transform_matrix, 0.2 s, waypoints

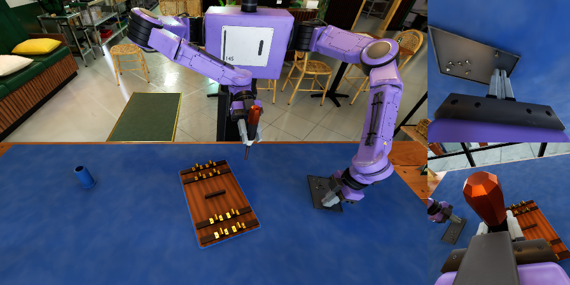R 515 29 230, 84 23 -49, 26 -97 0, 35. L 582 323 18, 1 -19 -98, 100 5 0, 2. Base. Camera 989 -58 634, -74 -5 -68, -9 100 2
right matrix: 0.477 0.261 0.839 0.515 0.130 -0.965 0.226 0.029 0.869 0.001 -0.494 0.230; gripper: 0.035
left matrix: -0.051 0.999 0.006 0.582 0.980 0.052 -0.194 0.323 -0.194 -0.004 -0.981 0.018; gripper: 0.002
base: 0.000 0.000 0.000

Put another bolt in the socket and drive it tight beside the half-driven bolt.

right matrix: 0.477 0.261 0.840 0.515 0.130 -0.965 0.226 0.028 0.870 0.001 -0.494 0.231; gripper: 0.026
left matrix: -0.052 0.999 0.008 0.581 0.980 0.052 -0.194 0.322 -0.194 -0.002 -0.981 0.024; gripper: 0.005
